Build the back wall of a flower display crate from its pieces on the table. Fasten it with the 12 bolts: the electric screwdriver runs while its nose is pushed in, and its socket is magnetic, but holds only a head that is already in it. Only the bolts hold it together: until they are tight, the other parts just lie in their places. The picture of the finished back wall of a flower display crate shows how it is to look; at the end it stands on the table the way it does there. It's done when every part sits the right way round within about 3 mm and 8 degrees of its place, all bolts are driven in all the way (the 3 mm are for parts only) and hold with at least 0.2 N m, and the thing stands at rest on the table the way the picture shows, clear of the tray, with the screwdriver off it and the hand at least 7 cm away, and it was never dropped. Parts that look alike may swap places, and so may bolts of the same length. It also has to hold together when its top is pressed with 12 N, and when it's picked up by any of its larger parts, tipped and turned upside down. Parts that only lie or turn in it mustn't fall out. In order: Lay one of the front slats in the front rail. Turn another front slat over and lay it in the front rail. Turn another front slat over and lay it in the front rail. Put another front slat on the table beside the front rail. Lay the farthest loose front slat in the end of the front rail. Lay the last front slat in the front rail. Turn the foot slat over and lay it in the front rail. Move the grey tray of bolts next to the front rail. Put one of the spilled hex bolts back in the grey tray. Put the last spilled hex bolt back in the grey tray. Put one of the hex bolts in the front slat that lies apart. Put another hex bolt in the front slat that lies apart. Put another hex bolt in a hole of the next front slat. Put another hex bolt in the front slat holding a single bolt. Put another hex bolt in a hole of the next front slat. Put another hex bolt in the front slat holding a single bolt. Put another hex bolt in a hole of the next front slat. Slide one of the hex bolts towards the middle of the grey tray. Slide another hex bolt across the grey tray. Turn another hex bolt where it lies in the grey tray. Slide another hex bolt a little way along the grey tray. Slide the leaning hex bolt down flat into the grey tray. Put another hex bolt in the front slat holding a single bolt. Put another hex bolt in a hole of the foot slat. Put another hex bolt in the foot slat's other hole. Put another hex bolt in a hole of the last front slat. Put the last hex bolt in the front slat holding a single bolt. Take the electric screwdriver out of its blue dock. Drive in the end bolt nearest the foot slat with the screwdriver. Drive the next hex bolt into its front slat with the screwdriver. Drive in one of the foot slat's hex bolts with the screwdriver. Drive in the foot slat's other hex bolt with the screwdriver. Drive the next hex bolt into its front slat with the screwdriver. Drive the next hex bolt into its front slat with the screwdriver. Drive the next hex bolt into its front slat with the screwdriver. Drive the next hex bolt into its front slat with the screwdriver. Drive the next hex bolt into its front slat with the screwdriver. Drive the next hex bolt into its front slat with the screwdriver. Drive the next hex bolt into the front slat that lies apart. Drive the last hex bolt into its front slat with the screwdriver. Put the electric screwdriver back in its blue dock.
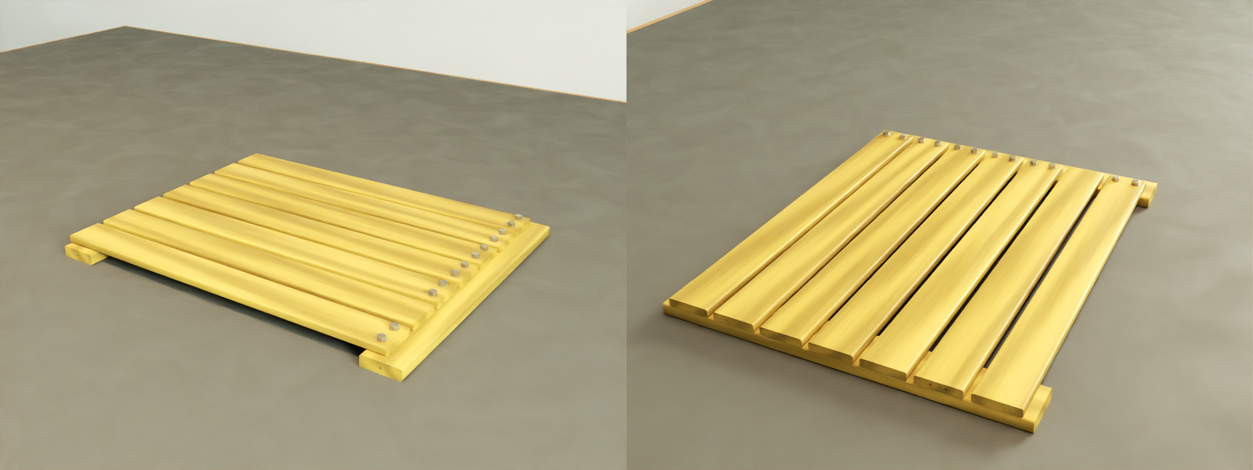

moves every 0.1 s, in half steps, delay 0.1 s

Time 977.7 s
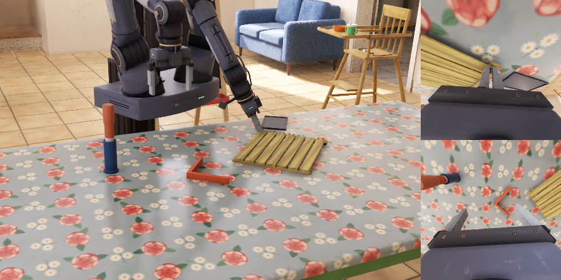C521 R472609636501600500587499549110e423522690 L550667717543590508484499599006e488549736

L499500502
hold
hold
hold
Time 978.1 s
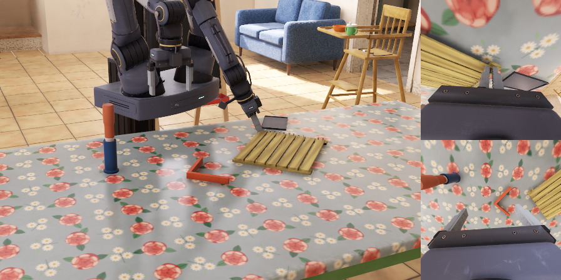C521 R473610636501600500587500549110e423522690 L550667717543590508484499599006e488549736

hold
hold
hold
hold
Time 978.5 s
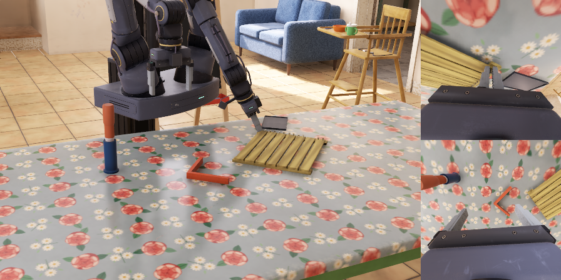C521 R472609636501600500587500549110e423522690 L550667717543590508484499599006e488549736

hold
hold
hold
hold
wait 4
